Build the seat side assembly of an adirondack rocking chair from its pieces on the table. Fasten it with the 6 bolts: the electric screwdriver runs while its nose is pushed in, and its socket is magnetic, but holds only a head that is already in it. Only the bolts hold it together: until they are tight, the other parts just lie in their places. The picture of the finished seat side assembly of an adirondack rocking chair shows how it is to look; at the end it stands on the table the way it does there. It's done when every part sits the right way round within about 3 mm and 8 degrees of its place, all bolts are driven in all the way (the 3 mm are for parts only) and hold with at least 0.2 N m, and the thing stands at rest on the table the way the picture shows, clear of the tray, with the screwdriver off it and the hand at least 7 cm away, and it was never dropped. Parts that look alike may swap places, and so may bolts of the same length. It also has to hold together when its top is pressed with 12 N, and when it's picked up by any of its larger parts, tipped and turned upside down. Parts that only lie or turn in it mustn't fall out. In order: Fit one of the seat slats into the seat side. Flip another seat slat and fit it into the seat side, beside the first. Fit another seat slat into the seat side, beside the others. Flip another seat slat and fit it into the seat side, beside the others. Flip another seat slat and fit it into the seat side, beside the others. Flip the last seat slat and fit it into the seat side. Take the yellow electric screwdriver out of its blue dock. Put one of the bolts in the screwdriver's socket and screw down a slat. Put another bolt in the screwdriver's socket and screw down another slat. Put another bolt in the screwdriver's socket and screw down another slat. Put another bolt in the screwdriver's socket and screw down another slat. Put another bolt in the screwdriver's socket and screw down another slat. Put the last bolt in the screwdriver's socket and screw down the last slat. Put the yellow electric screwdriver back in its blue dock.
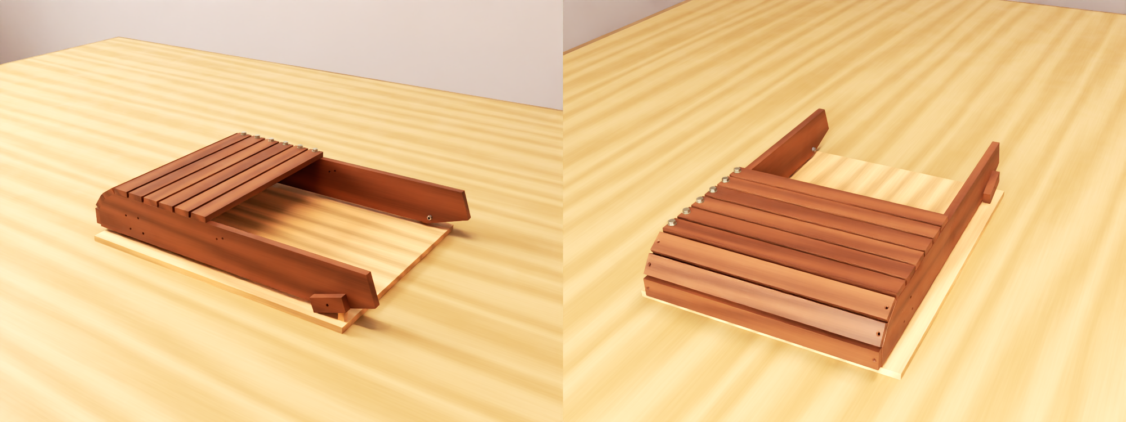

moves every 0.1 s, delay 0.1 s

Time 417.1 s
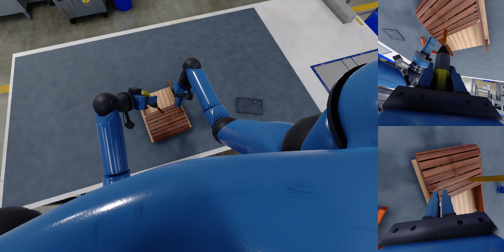C568 R488699359469590470413460470011e534639303 L464661348541571557410523536038e445649243

R543507507510490501500 L546515494500487475500
R544507507510489500500 L541515494499488476500
R544507508510489499500 L533516494499490479500
R544507508510489499500 L525514495499492484500
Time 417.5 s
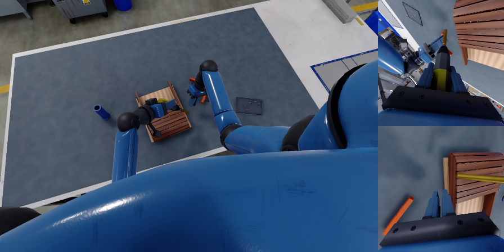C568 R507702363471594479420465451011e541643297 L483667346553553566419555520038e446649230

R543507507509489498500 L516510497498495490500
R544508507508489497500 L508507498499498494500
R545508507508488497500 L503503499500499497500
R545508507508488497500
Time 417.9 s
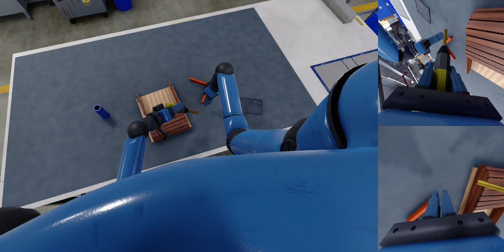C568 R527705366476596488430474434011e547644294 L489672345555547569426566514038e445649226

R544507506507488496500
R544506506506488495500
R544507507506487495500
R544507508505487495500 L500499500
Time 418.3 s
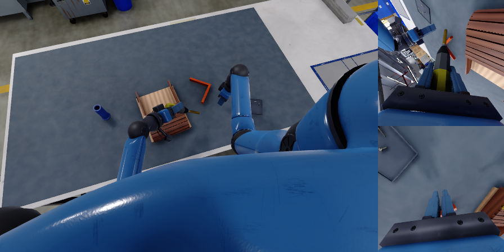C568 R547709369483598494443485419011e551645293 L489672345555547569426566514038e445649226

R544506508505487494500
R544506508504487494500
R545506508503487494500
R543506507503488494500
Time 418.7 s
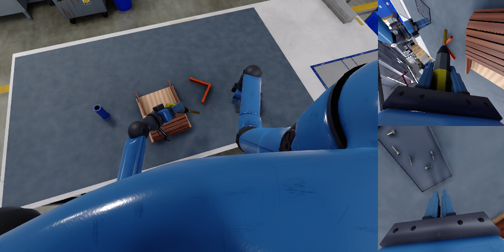C568 R567712373492600498460494409011e555644296 L489672345555547569426566514038e445649226

R538505506502489495500
R531503504501491496500
R521502503501494497500
R511502501501496498500
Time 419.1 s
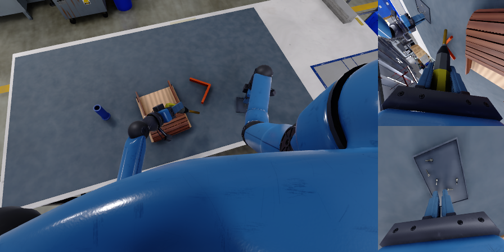C568 R582714375498600499474499403011e560641300 L489672345555547569426566514038e445649226

R505500500
R501499499500500499500
hold
hold
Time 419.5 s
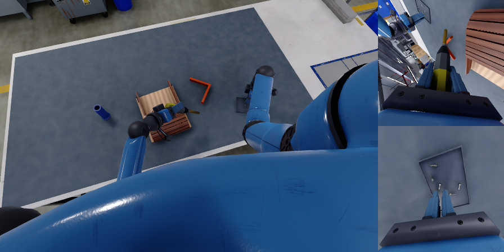C568 R584714375500600500477500403011e561641301 L489672345555547569426566514038e445649226

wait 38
R500500500
R502503500
R503505499
R503507499
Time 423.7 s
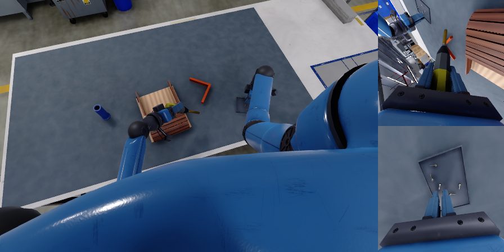C568 R584715375500600500477500403011e561641301 L489672345555547569426566514038e445649226

R502508500
R501506500
R500503500
R500501500
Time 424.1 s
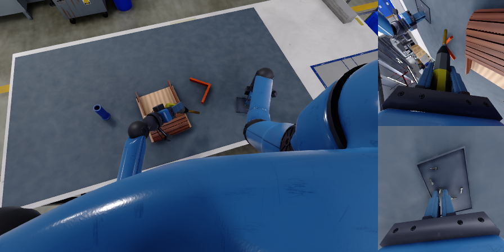C568 R585718375500600500477499403010e561641302 L489672345555547569426566514038e445649226

hold
hold
R500501500500501500489
hold
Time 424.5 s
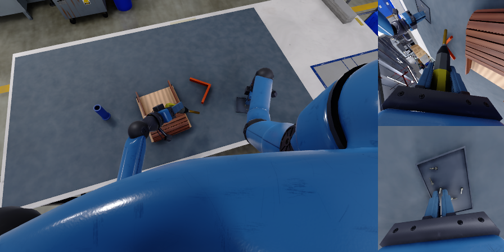C568 R585718376500600500476500403010e562640302 L489672345555547569426566514038e445649226

hold
hold
hold
hold
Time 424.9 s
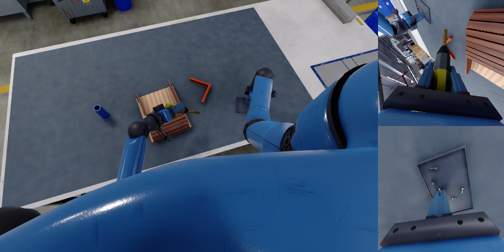C568 R585718376500600500476500403002e562640302 L489672345555547569426566514038e445649226

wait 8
R500499498
R499497498
R496493498500505501500
R491490497499510502500
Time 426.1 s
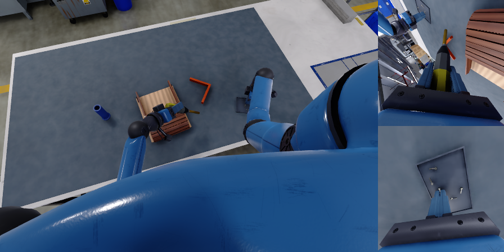C568 R585718375500600500476500403002e561641301 L489672345555547569426566514038e445649226

R485489494499517504500
R480490492498525506500
R476491490497529507500
R474492490496531507500
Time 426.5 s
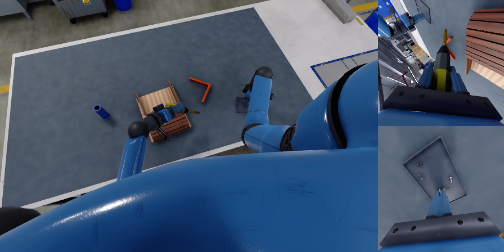C568 R579713373494600499451496413002e560642298 L489672345555547569426566514038e445649226

R473494489495532507500
R473494490494532507500
R473494489493532508500
R473495489492532507500
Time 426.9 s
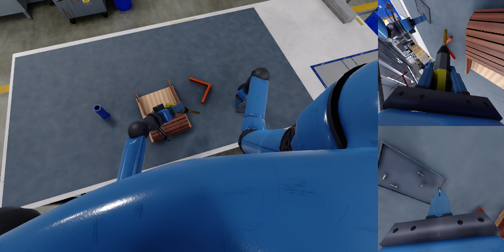C568 R567710368483599497417484447002e557644293 L489672345555547569426566514038e445649226

R474496489491531507500
R474496490490531507500
R474496490488530506500
R473497490487530506500
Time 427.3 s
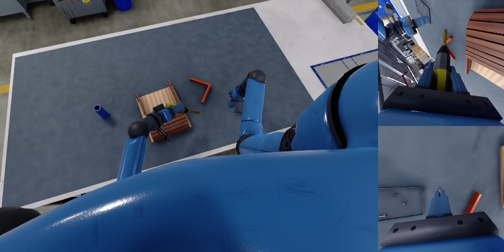C568 R555708364472596495404471494002e555646289 L489672345555547569426566514038e445649226

R473498490487530506500
R473498489486529505500
R473498489485529505500
R474499490484528505500
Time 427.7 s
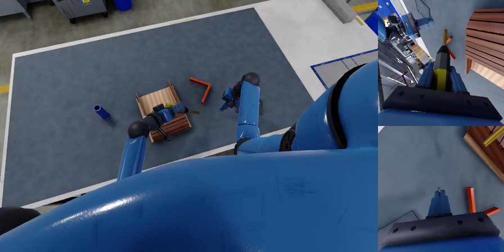C568 R543707359461592491415468543002e553647286 L489672345555547569426566514038e445649226

R473500489482527504500
R473500489482527503500
R474500489482526503500
R476499490483523503500
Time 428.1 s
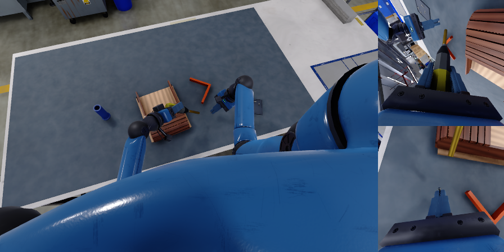C568 R531707355452587486444481581002e551647283 L489672345555547569426566514038e445649226

R480498491486518502500
R484497493490513501500
R490497496494507501500
R495497499
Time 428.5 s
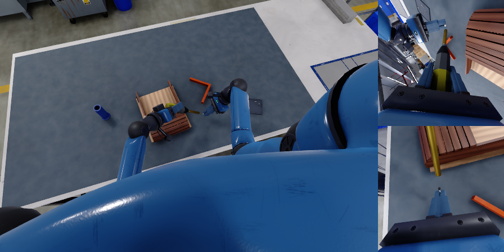C568 R522707351445582483470499595002e550648281 L489672345555547569426566514038e445649226

R498497500
hold
hold
hold
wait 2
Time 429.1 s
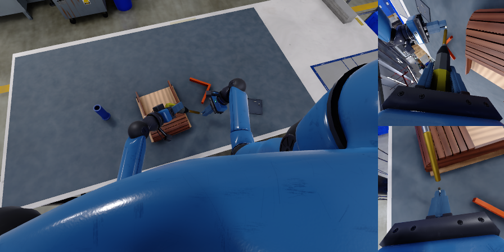C568 R521706351444581483471501596002e550648281 L489672345555547569426566514038e445649226

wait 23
L501499500
L503502500
L505504499
L506505500
L505504501
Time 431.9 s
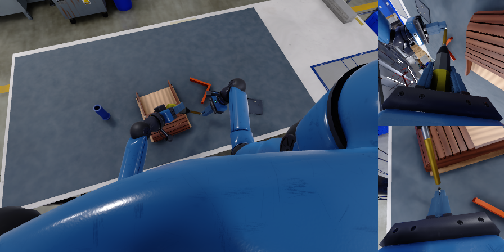C568 R521706351444581483471501596002e550648281 L491674345555547569426566514038e445649226

L504503501
L503502501
L502501501
L501501501
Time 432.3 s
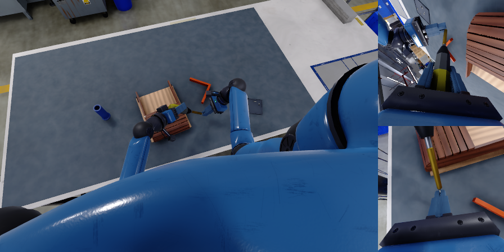C568 R521706351445581483471501596002e550648281 L492675346555547569426566514038e445649227

L500501500
L499500498
L500500497
L501499498
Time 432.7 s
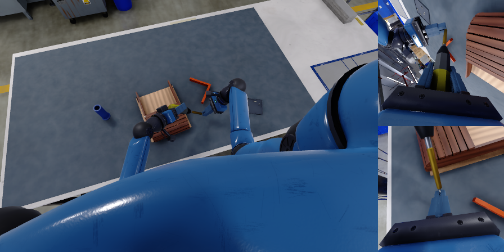C568 R521706350445581483471501596002e550648281 L492676346555547569427567514038e445649227

L502499499
L502498500
L501498501
hold
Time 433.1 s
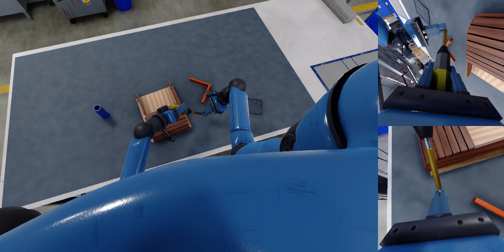C568 R521706351445581483471501596002e550648281 L493675346555547569426566514038e444649227

L500499501
L499499501
L499499500
R500499499 L499500499
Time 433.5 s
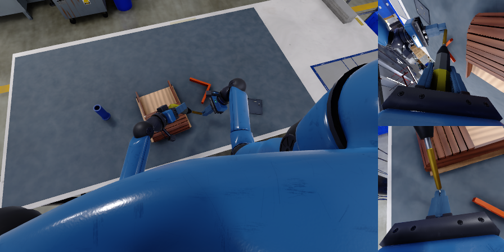C568 R521706351444581483471501596002e550648281 L492675346556547568426566514038e445649227

L500499499
L501499499
hold
hold
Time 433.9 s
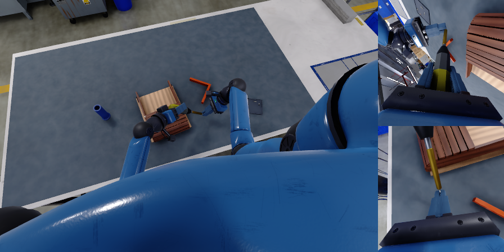C568 R521706350445581483471501596002e550648281 L492675346555547569427566514038e445649227

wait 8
L501500500
L502502501
L503502501
L504503501
hold
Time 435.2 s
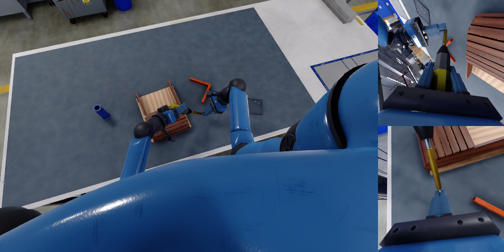C568 R521706351445582483471501596002e550648281 L493676346555547569426566514038e445649227

hold
L501500500
L500498499
hold
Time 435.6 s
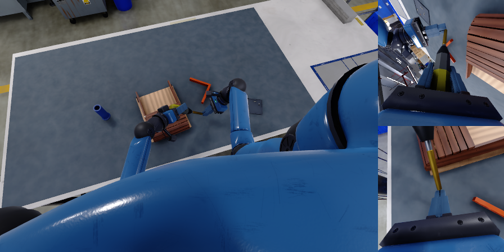C568 R521706351445582483471501596001e550648281 L493676346555547569426566514038e445649227

L500500500
hold
hold
hold
L501499500
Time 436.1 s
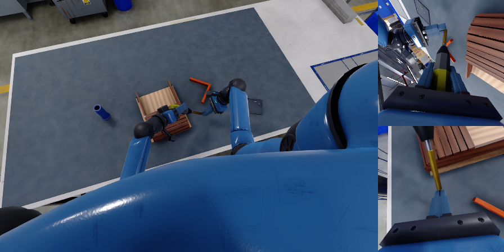C568 R521706351445582483471501596001e550648281 L493676346555547569427566514038e445649227

hold
hold
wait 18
R499500500500500500514
R499500500500500500509
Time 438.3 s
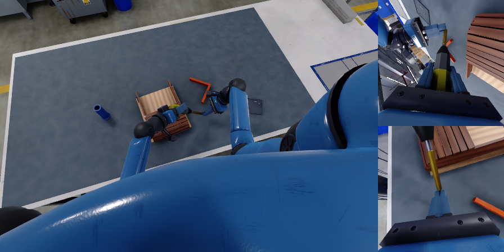C568 R521706350445581483471501596002e550648281 L493676346555547569426566514038e445649227

hold
hold
hold
hold
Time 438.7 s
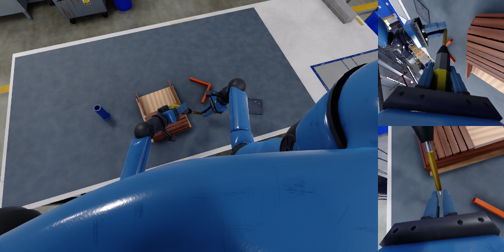C568 R521706351445581483471501596010e550648281 L493676346555547569426566514038e445649227

R501500499 L499498499
R502500500 L498497499
R504501501 L497496498
R507501502 L494493498
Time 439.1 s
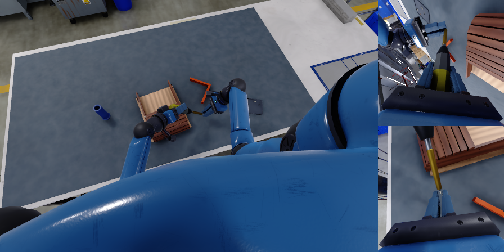C568 R521706351445581483471501596011e550648281 L493676346555547569426566514038e445649227

R506501502501499501500 L490489496500501501500
R501500503503495502500 L486484493501502503500
R493497503505491502500 L482481490502503506500
R483494502507486503500 L478478486502505510500
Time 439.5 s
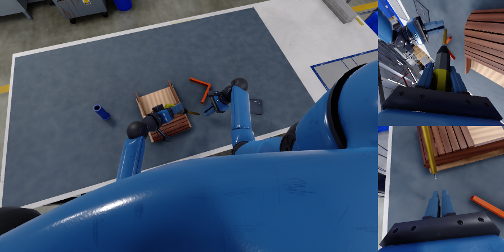C568 R522706352444581482466497594011e551647283 L487670343555549568424563516038e445649225

R474493501509482505500 L475477484502507514500
R469492502510480506500 L471477483502509518500
R467491502511479507500 L468479487501510520500
R467491501511478507500 L465483494500511522500
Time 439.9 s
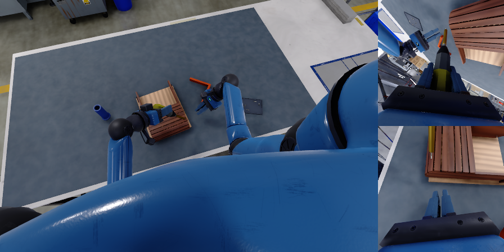C568 R512704353443580478445484582011e549647286 L477662337551558564415547525038e446648223

R467491501511479507500 L462489502499511523500
R467491501510479508500 L461494511498511522500
R467490502510479508500 L462499517497510520500
R467490503510479508500 L466504519496507517500
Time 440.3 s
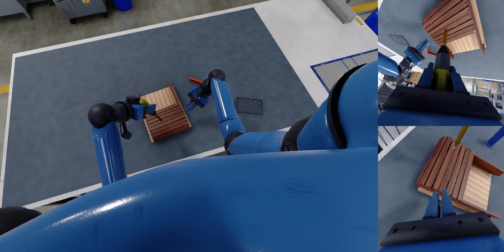C568 R496699354443577471423462552011e545645291 L459657338537576554410514541038e446649234

R469492502510481508500 L473507517496505513500
R473495501509484508500 L482508513498504509500
R481500500506488506500 L490507507499502505500
R489504500504492503500 L495505502
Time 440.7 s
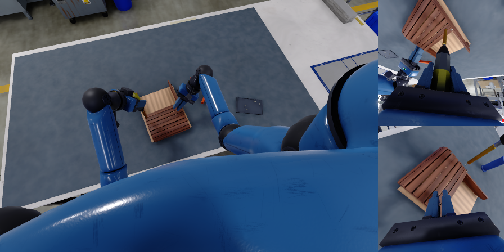C568 R484697354443575467418449526011e540643297 L449660344527584547412501548038e444648246

R495506500502496502500 L499502500500500501500
R498506500 L500500499
R500504500
hold
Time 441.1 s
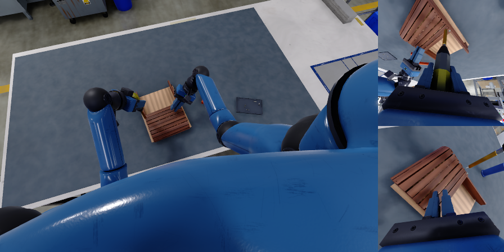C568 R480700354443574464418445518011e538641300 L448662345525585547412500548038e444648247

hold
hold
hold
hold
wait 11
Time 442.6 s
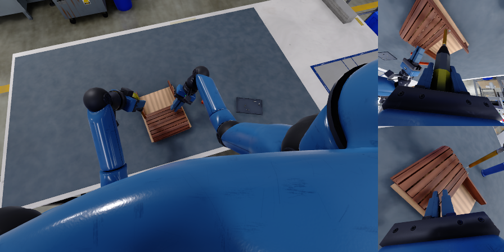C568 R481700355443574465418445518011e538641300 L448662345525585547412500548038e444648247

hold
hold
hold
hold
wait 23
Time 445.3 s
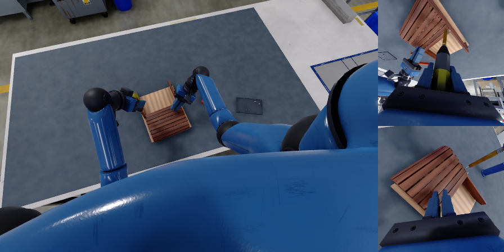C568 R481700355443574465418445518011e538641300 L448662345525585547412500548038e444648247

L500501500
L499503500
L499503499
L500503499
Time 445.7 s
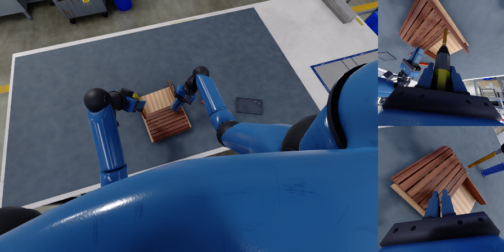C568 R481700355443574465418445518011e538641300 L448663345525585547412500548038e444648247

L500502499
L500501499
hold
L501500500
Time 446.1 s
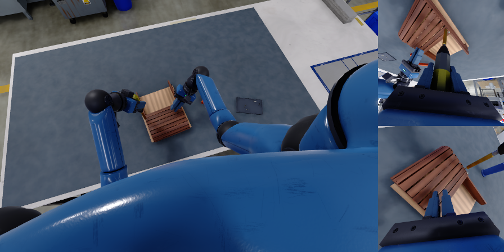C568 R481700355443574465418445518011e538641300 L448665345525585547412500548038e444648246

L500500500
L500500499
L500499500
L500499500
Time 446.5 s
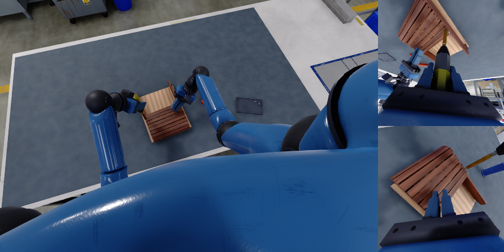C568 R481700355443574465418445518011e538641300 L448665345525585547412500548038e444648246

hold
L499499498
L500499498
hold
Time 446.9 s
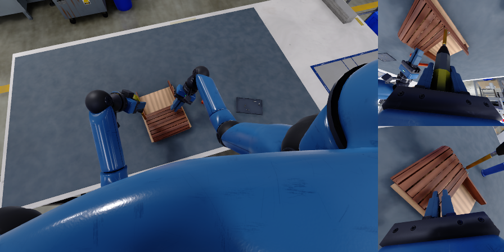C568 R481700355443574465418445518011e538641300 L447666345525585547412500548038e444648246

L501499499
L502499500
L501499501
hold
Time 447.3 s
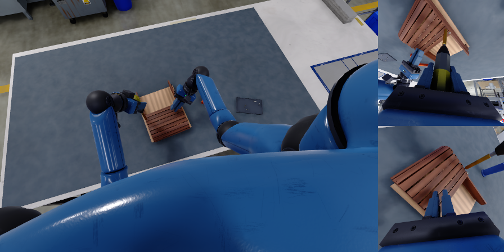C568 R481700355443574465418445518011e538641300 L448666345525585547412500548038e444648246

L499499500
L499500499
hold
hold
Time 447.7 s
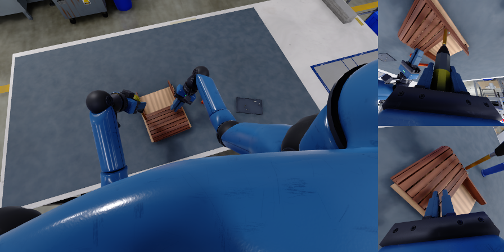C568 R481700355443574465418445518011e538641300 L448666345525585547412500548038e444648246

hold
hold
hold
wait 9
L500499499
